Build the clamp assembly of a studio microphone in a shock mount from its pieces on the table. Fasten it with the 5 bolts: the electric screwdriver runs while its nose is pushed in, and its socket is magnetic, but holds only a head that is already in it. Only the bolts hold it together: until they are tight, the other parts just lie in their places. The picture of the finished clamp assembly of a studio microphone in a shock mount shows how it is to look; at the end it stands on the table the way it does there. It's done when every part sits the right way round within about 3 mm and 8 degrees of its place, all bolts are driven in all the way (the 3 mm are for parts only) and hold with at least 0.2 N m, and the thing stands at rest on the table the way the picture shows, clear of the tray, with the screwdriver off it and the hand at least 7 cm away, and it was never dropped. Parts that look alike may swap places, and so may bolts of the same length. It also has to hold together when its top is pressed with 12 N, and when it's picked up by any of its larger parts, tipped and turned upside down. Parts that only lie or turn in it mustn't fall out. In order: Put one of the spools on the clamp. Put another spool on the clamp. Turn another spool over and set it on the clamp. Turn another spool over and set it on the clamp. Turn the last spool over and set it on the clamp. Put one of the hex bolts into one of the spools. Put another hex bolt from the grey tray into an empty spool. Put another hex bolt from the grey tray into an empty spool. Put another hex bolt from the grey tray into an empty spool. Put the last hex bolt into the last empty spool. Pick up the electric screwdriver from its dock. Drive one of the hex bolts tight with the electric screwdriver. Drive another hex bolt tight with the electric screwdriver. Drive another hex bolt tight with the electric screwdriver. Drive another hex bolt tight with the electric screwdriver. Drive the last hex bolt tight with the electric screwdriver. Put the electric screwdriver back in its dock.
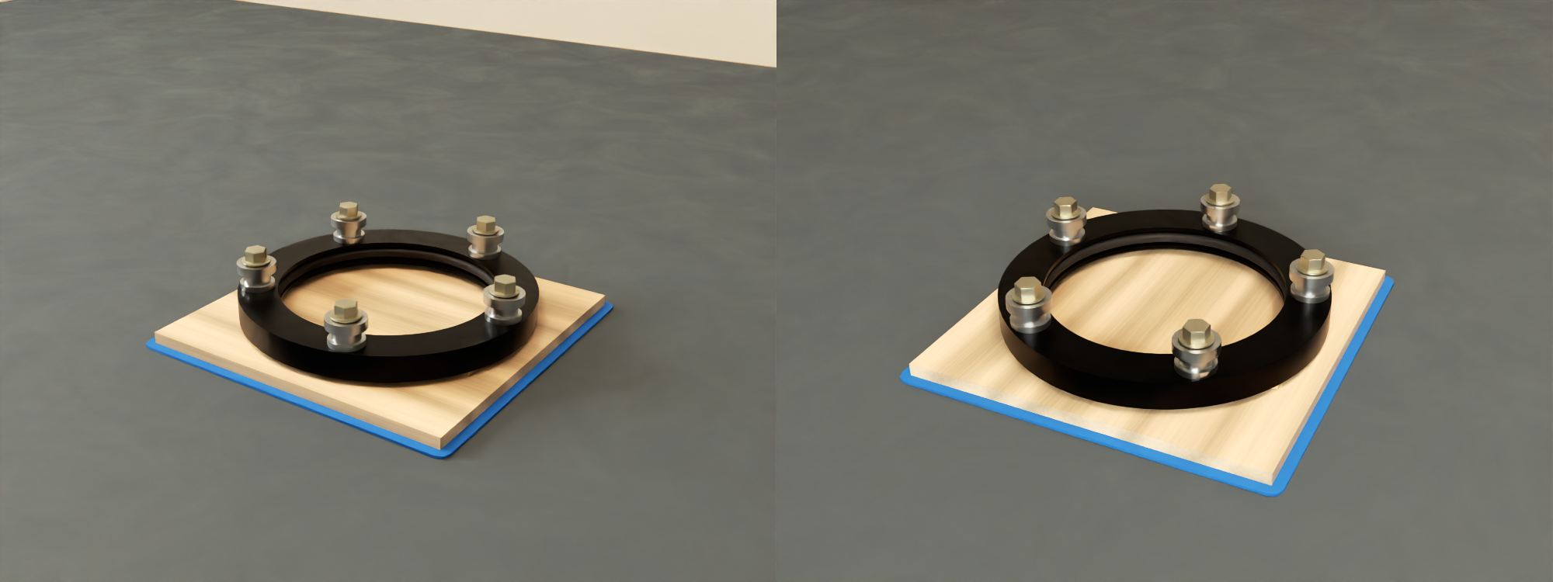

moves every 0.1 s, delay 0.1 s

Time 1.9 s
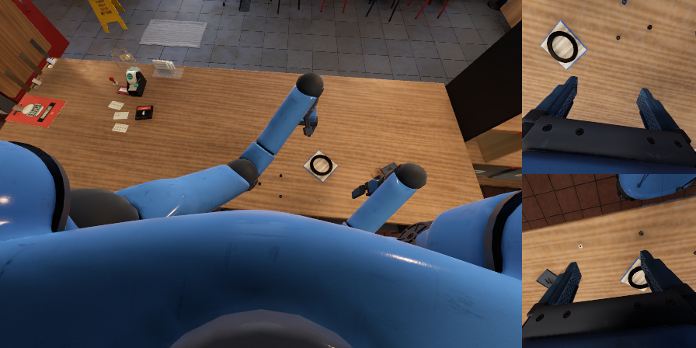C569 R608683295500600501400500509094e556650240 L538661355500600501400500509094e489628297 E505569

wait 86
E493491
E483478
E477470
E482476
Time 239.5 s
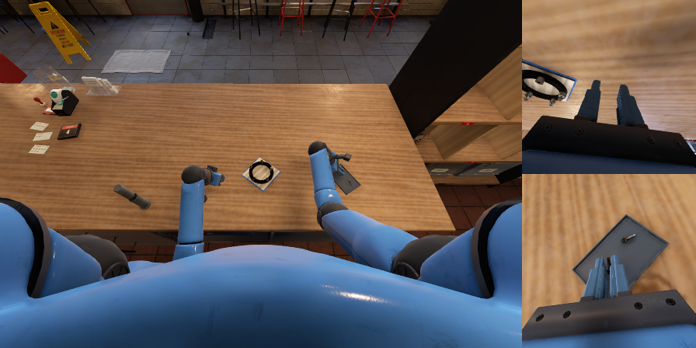C562 R602702358567574492487501401011e559643284 L455696347516589543406500535029e449652243 E500562

R469473498503504511500
R457482497504504514500
R450491497505504517500
R447497497505505518500
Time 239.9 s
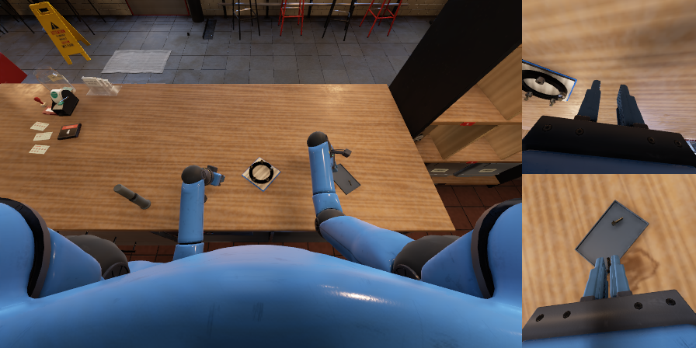C562 R585694357550587495482504402011e556645280 L455696347516589543406500535029e449652243 E500562

R447499497506506519500
R446499496506506521500
R446499496506506522500
R446499496507506522500
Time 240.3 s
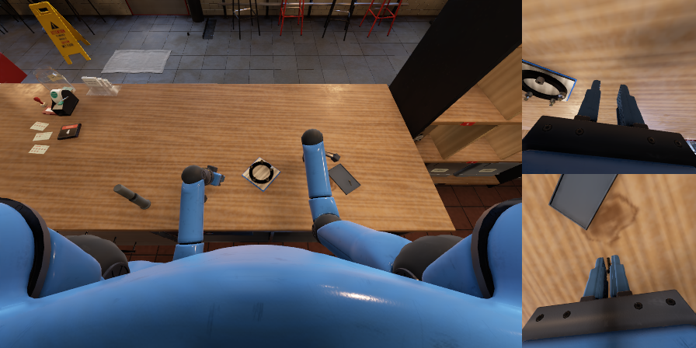C562 R561693355522598500472507404011e554646277 L455696347516589543406500535029e449652243 E500562

R447499495507506522500
R446500495507505522500
R447500495507505522500
R447500495506506522500
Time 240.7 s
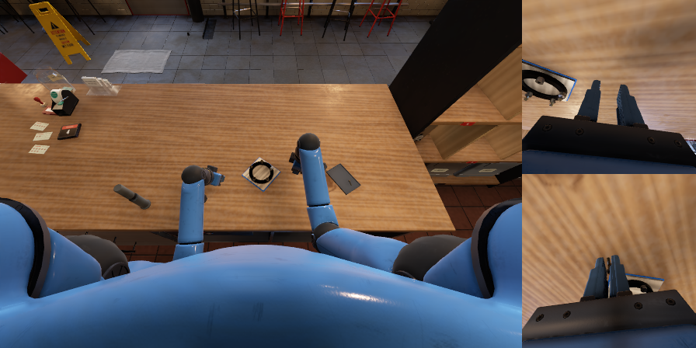C562 R538692353490599511462506408011e554649270 L455696347516589543406500535029e449652243 E500562

R446501495506506521500
R446501495506505520500
R447501495506504518500
R450501496505504516500
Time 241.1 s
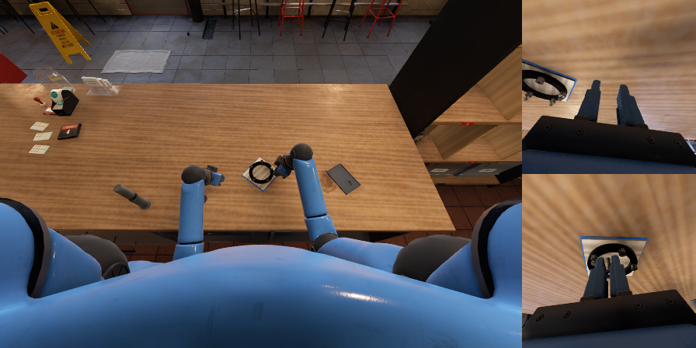C562 R515693351464591521455502411011e553651262 L455696347516589543406500535029e449652243 E500562

R456504497504504514500
R463507497503503511500
R472511498502502508500
R481514499502502505500
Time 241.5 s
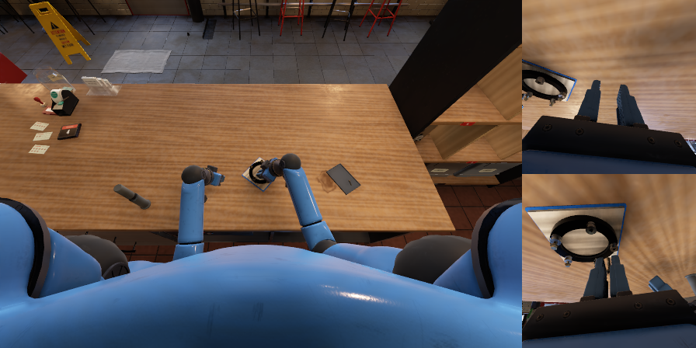C562 R499695350451583527451499413011e552651259 L455696347516589543406500535029e449652243 E500562

R490513499501501503500
R497510499
R500506500
hold
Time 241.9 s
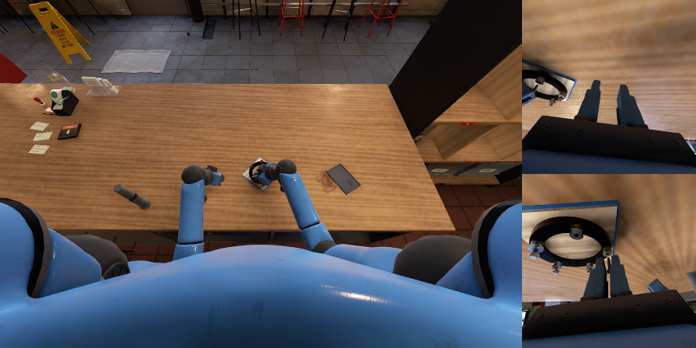C562 R496700350449581528450498413011e552651258 L455696347516589543406500535029e449652243 E500562

hold
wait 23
R500501499
R500502499
R500502499
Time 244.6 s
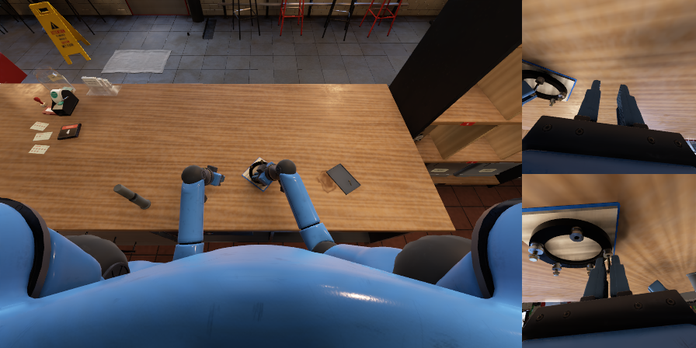C562 R496700350449581528450498413011e552651258 L455696347516589543406500535029e449652243 E500562

hold
R500501500
R500502500
hold
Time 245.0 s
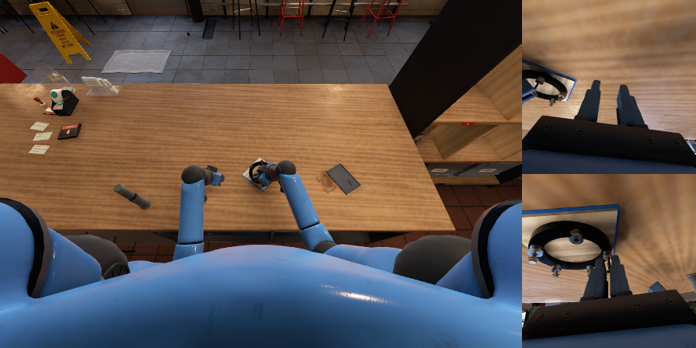C562 R496701350449581528450498413011e552651258 L455696347516589543406500535029e449652243 E500562

hold
R500500500
R500501500
hold
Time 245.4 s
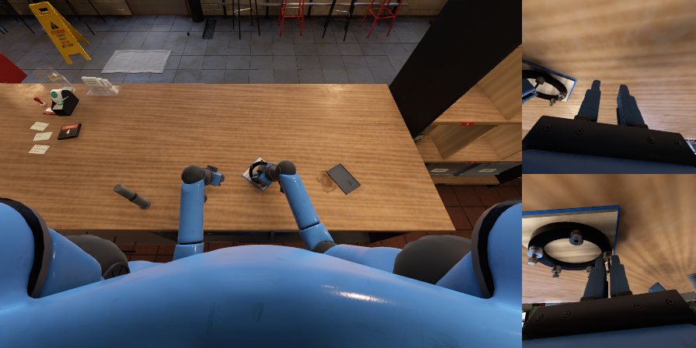C562 R496701350449581528450498413011e552651258 L455696347516589543406500535029e449652243 E500562

hold
R500500500
hold
hold
R500500500
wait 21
R500501500
R500503500
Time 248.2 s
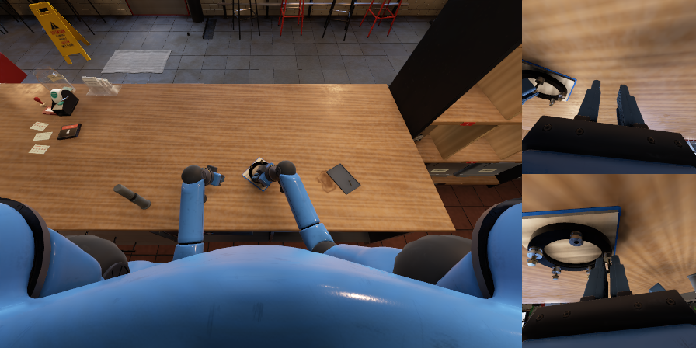C562 R496702350449581528450498413011e552651258 L455696347516589543406500535029e449652243 E500562

R500504500
R500503500
R500503500
R500503500
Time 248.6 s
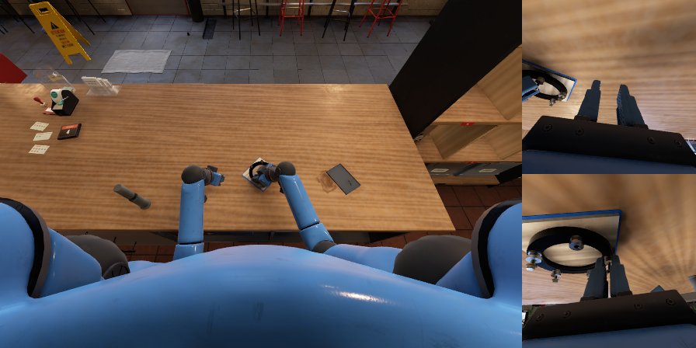C562 R496704350449581528450498413011e552651259 L455696347516589543406500535029e449652243 E500562

R500503499
hold
R500501500
R500501500
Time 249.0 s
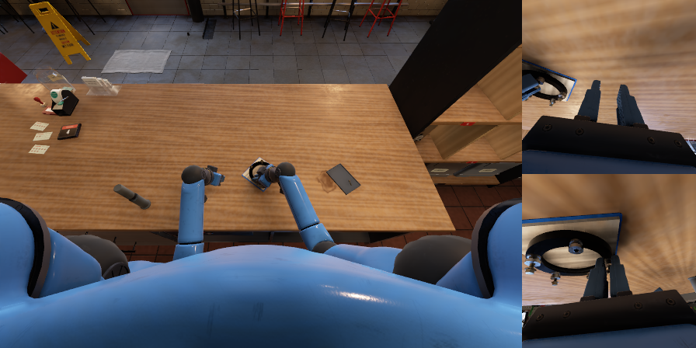C562 R496704350449581528450498413011e552651259 L455696347516589543406500535029e449652243 E500562

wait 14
R500500500500500500514
R500500500500500500508
hold
hold
hold
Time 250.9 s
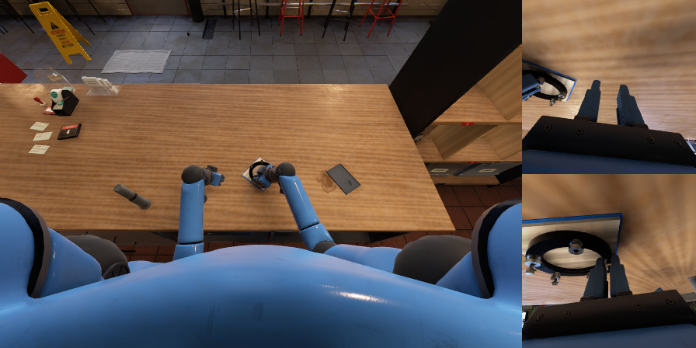C562 R496705350449581528450498413020e552651258 L455696347516589543406500535029e449652243 E500562

hold
R500498500
R503494499499502500500
R507489498497505500500
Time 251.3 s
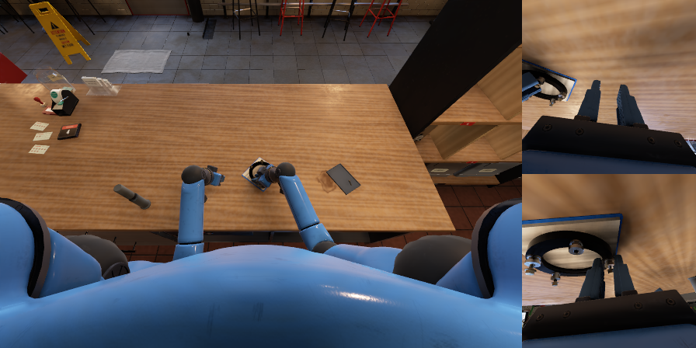C562 R496704350449581528450498414019e552651258 L455696347516589543406500535029e449652243 E500562

R516486497494511501500
R526486497491517501500
R532490497488521502500
R534495498487523502500
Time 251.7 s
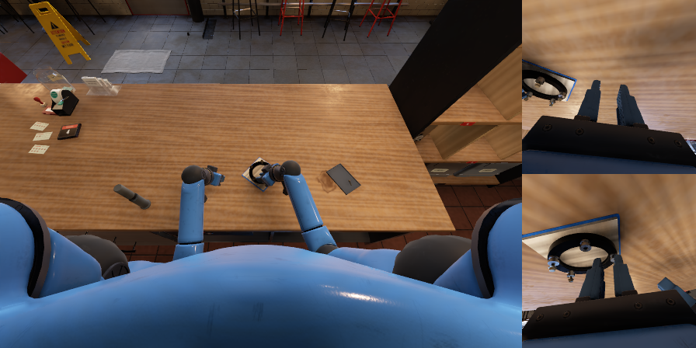C562 R505698348453584529434488426019e554652255 L455696347516589543406500535029e449652243 E500562

R533498499487524502500
R532499499487525502500
R530499498488525502500
R528499499489525502500
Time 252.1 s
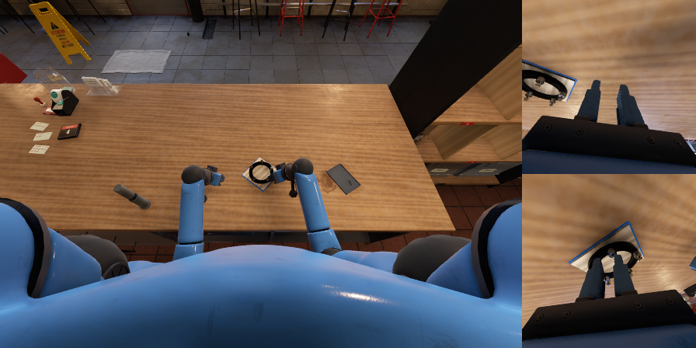C562 R519697348460587528413474459019e556652253 L455696347516589543406500535029e449652243 E500562

R527499499489526502500
R526499499489526501500
R525499500489525501500
R525499501490526502500
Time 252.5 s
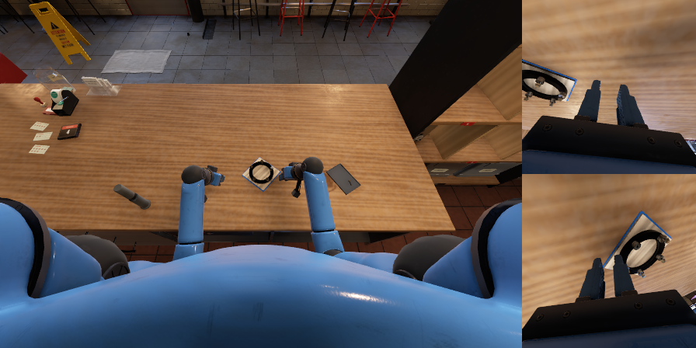C562 R531697347469591527406467500019e556652253 L455696347516589543406500535029e449652243 E500562

R525500501490526502500
R524500500490526502500
R524499500491526501500
R523499501491527501500
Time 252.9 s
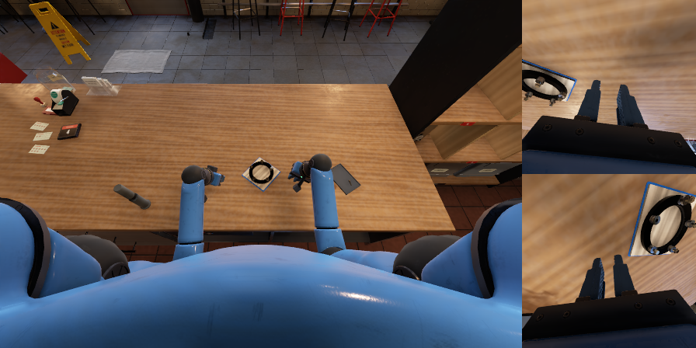C562 R542697347475594524415467542019e557652255 L455696347516589543406500535029e449652243 E500562

R523499502491527501500
R524499501492527501500
R524500501492526501500
R524500501492526501500
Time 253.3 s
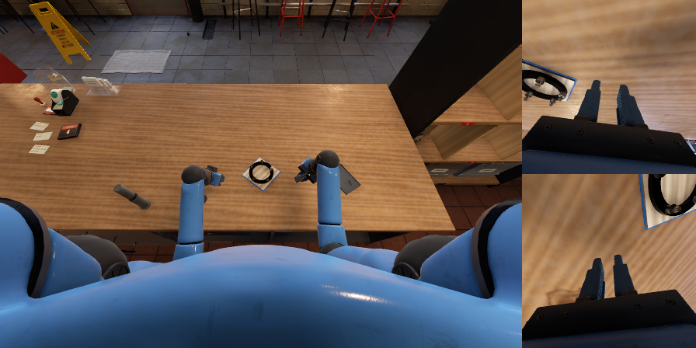C562 R553697348483596520441473576019e558651258 L455696347516589543406500535029e449652243 E500562

R523500502493527500500
R524500502493527500500
R525499501494527500500
R526499501494527500500
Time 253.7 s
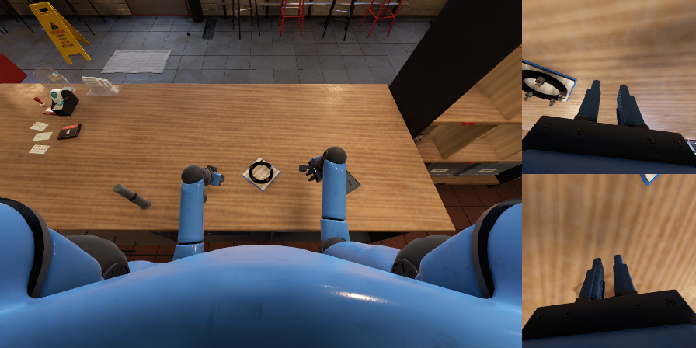C562 R563697349488598515477482596019e560651262 L455696347516589543406500535029e449652243 E500562

R525500502494528500500
R525500502494528499500
R526501502494527499500
R527500502494527499500
